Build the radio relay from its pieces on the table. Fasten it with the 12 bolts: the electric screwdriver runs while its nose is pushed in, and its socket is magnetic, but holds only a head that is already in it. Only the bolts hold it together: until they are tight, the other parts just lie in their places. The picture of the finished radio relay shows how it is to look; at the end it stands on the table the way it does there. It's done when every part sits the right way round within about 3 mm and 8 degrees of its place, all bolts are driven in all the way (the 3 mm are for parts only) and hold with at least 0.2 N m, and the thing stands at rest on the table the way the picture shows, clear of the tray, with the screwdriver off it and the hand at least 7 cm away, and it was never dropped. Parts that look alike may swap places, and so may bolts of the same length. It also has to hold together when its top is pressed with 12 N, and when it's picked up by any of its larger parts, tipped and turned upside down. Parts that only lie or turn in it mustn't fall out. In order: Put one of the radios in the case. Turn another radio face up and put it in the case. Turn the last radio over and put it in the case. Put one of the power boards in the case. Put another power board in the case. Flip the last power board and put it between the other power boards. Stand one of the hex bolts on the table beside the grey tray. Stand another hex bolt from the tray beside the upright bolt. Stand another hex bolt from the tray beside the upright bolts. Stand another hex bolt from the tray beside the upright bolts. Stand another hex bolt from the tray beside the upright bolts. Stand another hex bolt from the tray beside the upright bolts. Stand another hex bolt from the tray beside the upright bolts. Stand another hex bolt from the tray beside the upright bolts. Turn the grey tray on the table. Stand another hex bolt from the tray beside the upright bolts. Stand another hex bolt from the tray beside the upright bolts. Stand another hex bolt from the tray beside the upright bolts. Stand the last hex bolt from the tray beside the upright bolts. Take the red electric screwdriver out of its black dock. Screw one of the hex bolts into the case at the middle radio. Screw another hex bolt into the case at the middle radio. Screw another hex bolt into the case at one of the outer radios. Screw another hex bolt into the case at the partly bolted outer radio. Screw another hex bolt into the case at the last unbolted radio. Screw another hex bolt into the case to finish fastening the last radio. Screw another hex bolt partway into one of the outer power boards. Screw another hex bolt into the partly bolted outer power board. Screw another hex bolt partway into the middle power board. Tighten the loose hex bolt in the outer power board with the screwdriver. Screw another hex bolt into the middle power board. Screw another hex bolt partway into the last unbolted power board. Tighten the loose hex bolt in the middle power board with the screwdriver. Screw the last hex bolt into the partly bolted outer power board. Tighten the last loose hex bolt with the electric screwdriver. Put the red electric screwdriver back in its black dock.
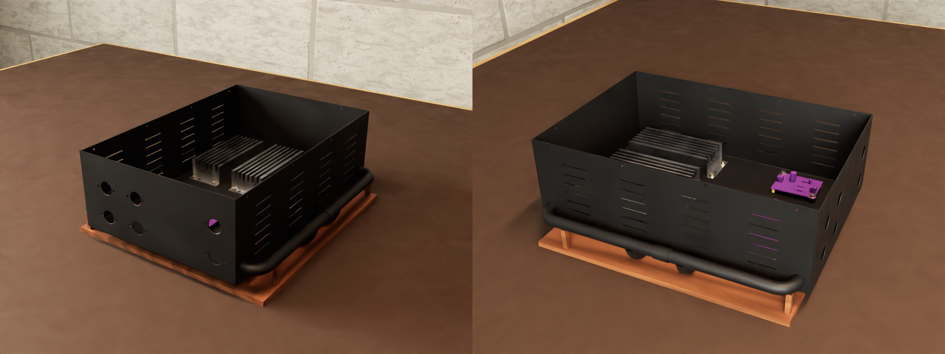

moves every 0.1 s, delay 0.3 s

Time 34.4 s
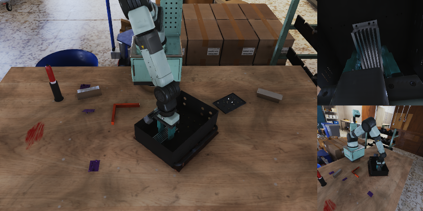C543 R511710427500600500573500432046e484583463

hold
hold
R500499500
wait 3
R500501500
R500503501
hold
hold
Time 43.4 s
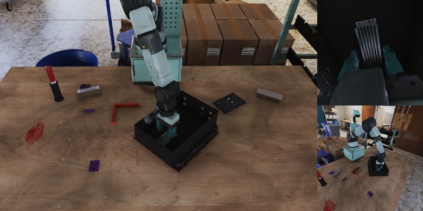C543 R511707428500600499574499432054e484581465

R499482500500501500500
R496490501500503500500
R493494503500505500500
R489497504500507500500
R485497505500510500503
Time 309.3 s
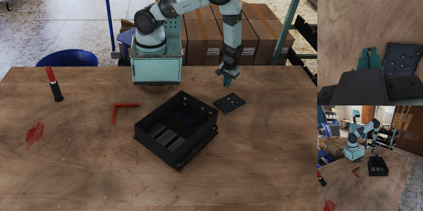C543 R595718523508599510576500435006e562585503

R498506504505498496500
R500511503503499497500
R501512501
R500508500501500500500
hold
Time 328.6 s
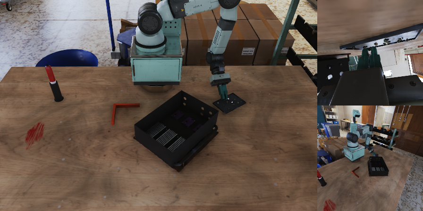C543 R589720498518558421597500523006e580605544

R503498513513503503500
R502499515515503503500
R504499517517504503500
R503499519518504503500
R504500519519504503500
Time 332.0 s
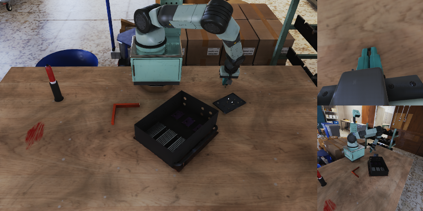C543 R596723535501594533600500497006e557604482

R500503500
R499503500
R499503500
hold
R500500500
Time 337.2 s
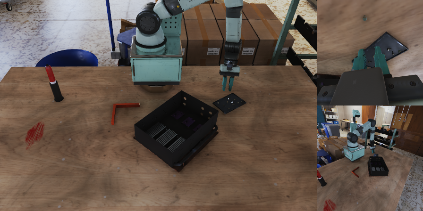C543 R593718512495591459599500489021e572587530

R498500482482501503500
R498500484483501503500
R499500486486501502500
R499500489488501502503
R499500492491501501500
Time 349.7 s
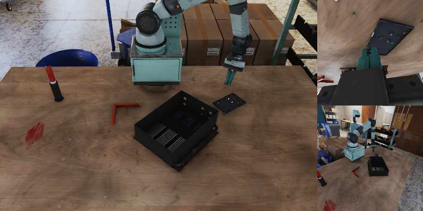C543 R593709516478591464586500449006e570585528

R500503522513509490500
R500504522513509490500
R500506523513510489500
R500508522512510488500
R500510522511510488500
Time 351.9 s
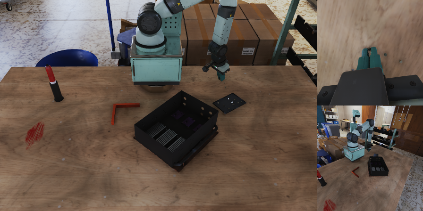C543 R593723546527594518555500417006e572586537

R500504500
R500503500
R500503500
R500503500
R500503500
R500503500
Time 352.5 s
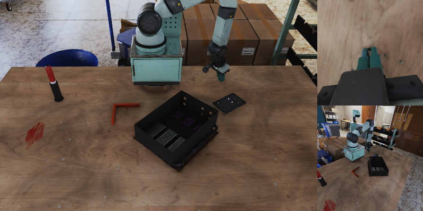C543 R593725546527594518555500417006e573588538

R500500500
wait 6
R500500500500500500508
hold
hold
hold
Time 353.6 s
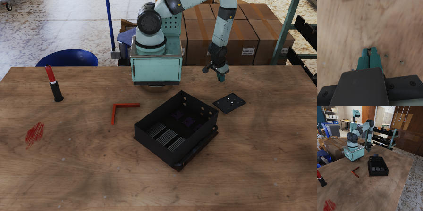C543 R593725546527594518555500417006e574588538

hold
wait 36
R500498500
R501492499
R501486498501501500500
R502486495501503498500
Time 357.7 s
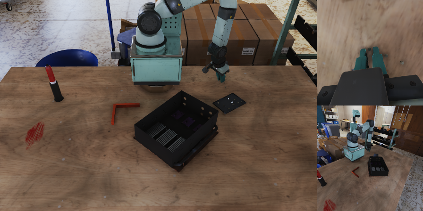C543 R593725546527594518555500417014e574588538

R502489492502505497505
R503493489502506496500
R504495486503508495503
R505497484503511494500
R505498481503513493500
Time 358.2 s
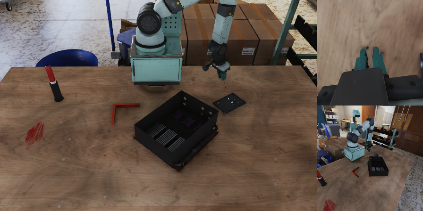C543 R594720544530594518552500415014e571584535

R506499478504514491500
R506500477504514491503
R507499476503515490500
R507499475502516490500
R506500475501516490500e506514493
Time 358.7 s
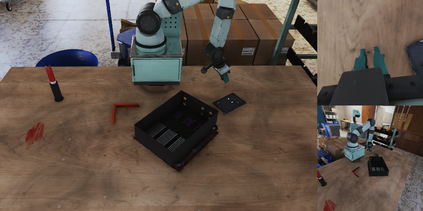C543 R596718535544588516535500406017e571585530

R506500475501516489503
R506500476501515489500
R507499474500516489500
R507499474499516490500
R506499475499515490503e506516496
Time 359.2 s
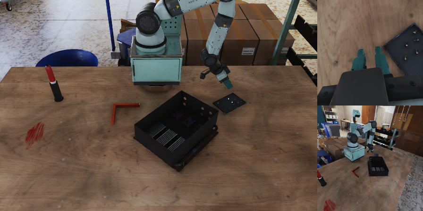C543 R600718523562579505508500400023e573591524

R506499476499514490500
R505499479498513491500
R504499482498512492500
R503500486498510494500
R503500489498508495500
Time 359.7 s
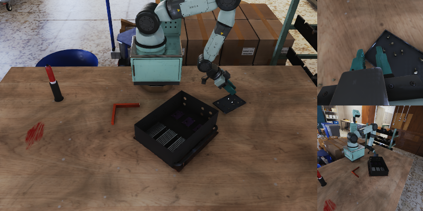C543 R603718510574566487482500402026e576599520

R502500492498506496505
hold
R500500498
R500500500500500500497
hold
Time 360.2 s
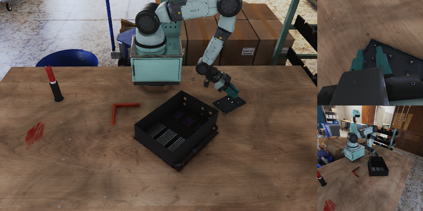C543 R605718503577558472466500406026e577604519

hold
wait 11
R500501500500500500493
R500503500
R500505499
R500506499500500500493
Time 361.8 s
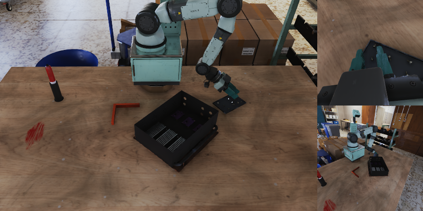C543 R605717502577557471465500406028e577605519

R500507500500500500493
R500506501500500500495
R500505500
R500504500
R500504500
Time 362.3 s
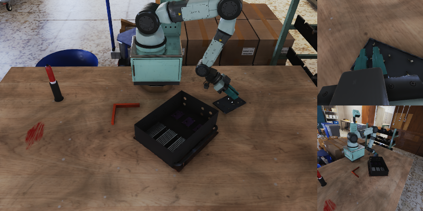C543 R605720502577557471465500406014e578607518

R501503500
R501503500
hold
R500502500
R500502500
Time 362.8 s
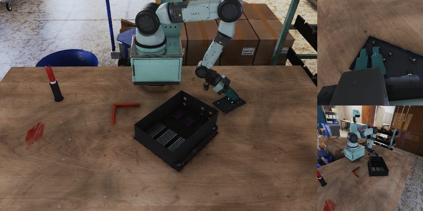C543 R605722502577557471465500406012e579609518

R500502500
R500500500
hold
hold
hold
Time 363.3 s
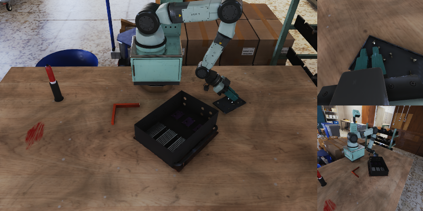C543 R605723502577557471465500406012e579610518

hold
hold
hold
hold
hold
R499500500
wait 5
Re498500494
hold
hold
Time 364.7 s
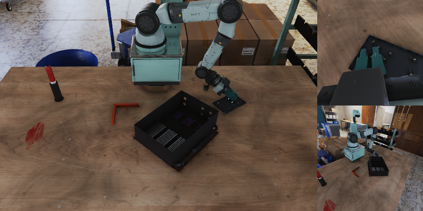C543 R605723502577557471465500406012e579610518

R500500500500500500496
hold
R500500500500500500496
hold
R500500500500500500497
hold
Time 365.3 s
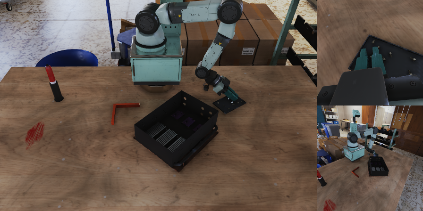C543 R605723502577557471465500406012e578610516

hold
hold
R500500500500500500504
hold
hold
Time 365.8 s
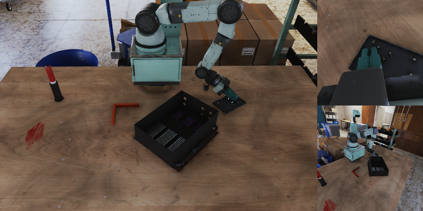C543 R605723502577557471465500406005e578610516

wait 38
R500498500
R500492501
R500488502500500501500
R500489505501500503500
R499494508502500505500
R499496511503500508500
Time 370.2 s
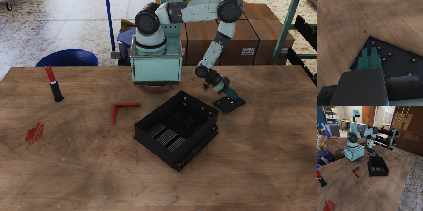C543 R605721502577557471465500406005e578609517

R498497515504500510500
R498498519505500513500
R497499521506500515500
R497499525506500517500
R496499527507500518500
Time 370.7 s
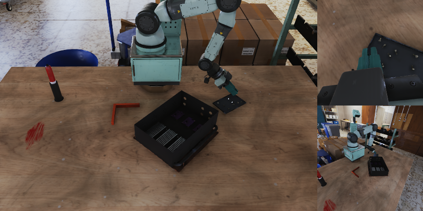C543 R604718508569567474465500406005e576599520

R496499529507500519500
R496499527507500518500
R496500528507500519500
R496500528507500519500
R497500529507500519500
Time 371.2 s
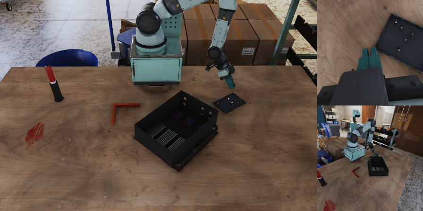C543 R602718521545587483465500406005e571586528

R497500528507501518500
R497501528508501518500
R496501528508500519500
R495501528507500519500
R495501529507500518500
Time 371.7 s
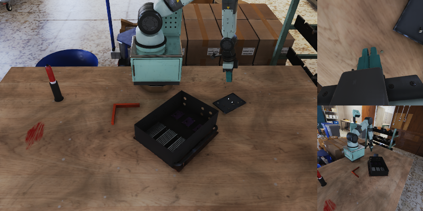C543 R601718535515599494464500407005e569581543

R496501526506500516500
R497502522506500515500
R497503519505500513500
R497505515504500510500
R498506512503500507500
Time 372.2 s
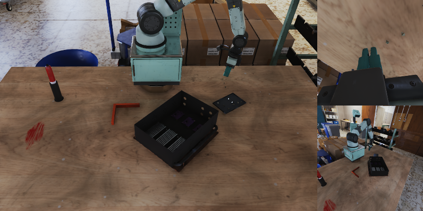C543 R599718549485599506464500407005e572586553

R499507508502500505500
R499510504
R499511502501500501500
R499508500
R500503500
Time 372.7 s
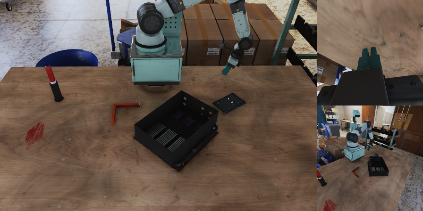C543 R598721555470595511464500407005e575594555

hold
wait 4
R500502500
R500503500
R500503500
R500503500
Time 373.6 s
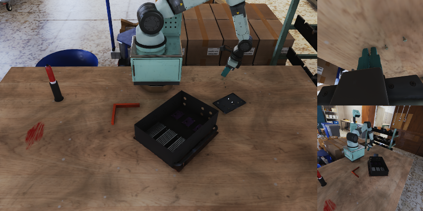C543 R597724555470595512464500407005e576596554

R501503500
R501503500
R500500500
hold
hold
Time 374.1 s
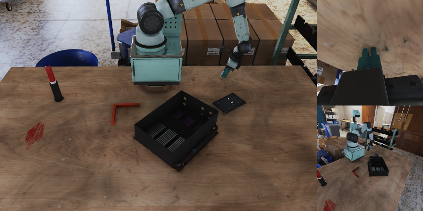C543 R597725555470595512464500407005e577598554

hold
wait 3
R500500500500500500515
R501500500500500500509
hold
hold
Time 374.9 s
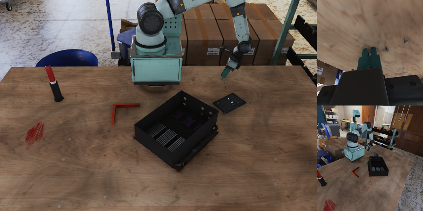C543 R597725555470595512464500407005e577597554

hold
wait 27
R500499500
R500492499
R500485498499501499500
R500485495499501497500
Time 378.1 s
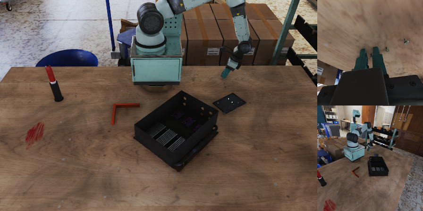C543 R598725555470595512464500407014e577598554

R500490492498501495504
R500494487497501493500
R500495485496501491500
R500497481495501488500
R500498478494501486500
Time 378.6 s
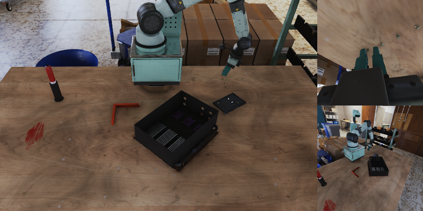C543 R598719553475596510463500407018e574592554

R500499475493502484500
R500499474493502483500
R500499473493502483504
R500499472492502483503
R500500473492503483500
